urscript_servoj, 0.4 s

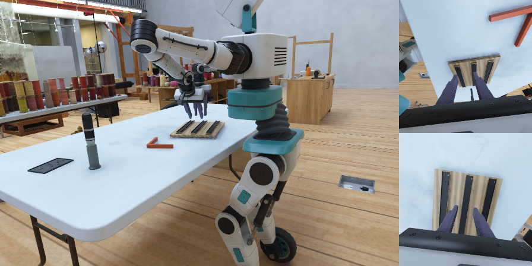R joints 86 40 -94 105 -94 85 137, 443 -165 98, 0 0 -100, -95 -30 0, 46. L joints 120 54 -139 144 -119 24 -152, 322 69 142, 20 -61 -77, 95 31 0, 46. Torso joints 339. Base. Camera -401 1152 409, 53 -81 -26, -84 -53 -5
servoj([1.5037, 0.7042, -1.6342, 1.8312, -1.6470, 1.4789, 2.3920]) # right
rq_move(163) # right
servoj([2.0867, 0.9495, -2.4318, 2.5052, -2.0839, 0.4237, -2.6613]) # left
rq_move(163) # left
set_torso([0.339])
set_base([0.000, 0.000, 0.0000])

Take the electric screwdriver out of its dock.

servoj([1.5187, 0.7040, -1.6232, 1.8321, -1.6294, 1.4983, 2.3907]) # right
servoj([2.0871, 0.9498, -2.4313, 2.5060, -2.0847, 0.4248, -2.6605]) # left
